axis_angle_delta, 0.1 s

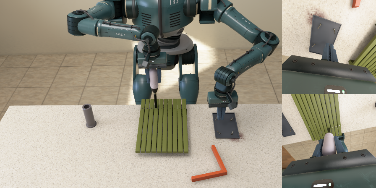R 412 -18 199, 0 0 -100, 3 -100 0, 34. L 482 255 59, 0 0 -100, 9 -100 0, 2. Base. Camera 1444 103 988, -76 -13 -64, -10 99 -9

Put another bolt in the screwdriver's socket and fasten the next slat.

right position: 0.0 0.0 -0.6; rotation: 0.99 -0.09 -0.09 0.1; gripper: 0.0
left position: 0.0 0.0 0.0; gripper: 0.0
base: 0.0 0.0 0.0
